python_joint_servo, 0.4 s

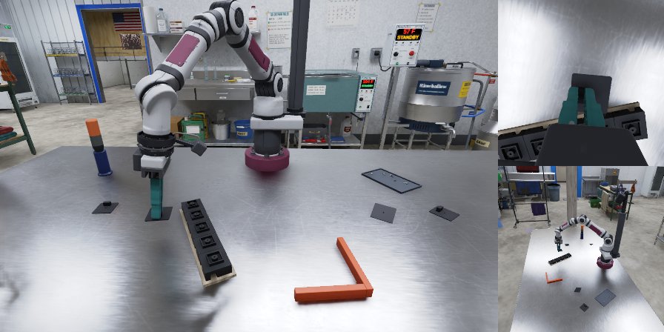R joints 24 50 77 -24 56 47, 454 -237 835, 2 -15 -99, -99 -17 0, 7. Camera 896 -5 1137, -91 -7 -40, -7 100 -1
arm.servo_j([0.424, 0.873, 1.342, -0.423, 0.984, 0.816])
arm.gripper.move(0.007)

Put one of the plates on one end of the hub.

arm.servo_j([0.419, 0.823, 1.421, -0.453, 1.014, 1.141])
arm.gripper.move(0.006)
